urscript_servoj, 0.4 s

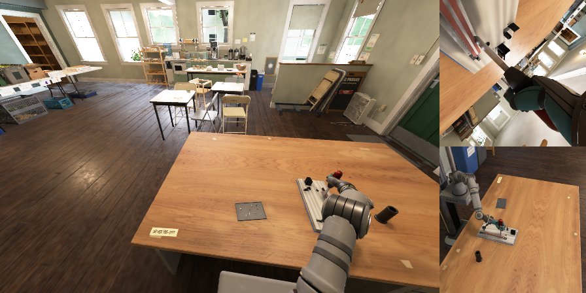R joints 28 62 -23 69 127 53 143, 637 -377 142, 76 -63 -17, 61 78 -16, 0, tips 30 55 85, 16 29 61, 4 28 60. Torso joints 506. Base. Camera 27 169 734, 80 11 -59, 13 -99 0
servoj([0.4933, 1.0827, -0.4074, 1.2093, 2.2200, 0.9287, 2.4947])
rq_move(255)
set_thumb([0.030, 0.055, 0.085])
set_index([0.016, 0.029, 0.061])
set_middle([0.004, 0.028, 0.060])
set_torso([0.506])
set_base([0.000, 0.000, 0.0000])

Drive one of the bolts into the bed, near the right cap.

servoj([0.4951, 1.0916, -0.4058, 1.2036, 2.2201, 0.9280, 2.4930])
set_thumb([0.029, 0.060, 0.082])
set_index([0.018, 0.036, 0.041])
set_middle([0.004, 0.038, 0.045])
set_base([0.000, 0.000, -0.0001])
